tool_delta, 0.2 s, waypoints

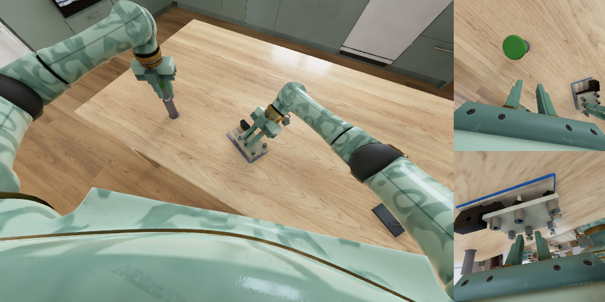R 82 536 321, -58 74 -33, 50 1 -87, 23. L -210 410 432, 0 100 0, 100 0 0, 29. Base. Camera 601, 0 89 46, 100 0 0

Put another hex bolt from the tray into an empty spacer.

R491510483500500500500 L500500500 B500500500
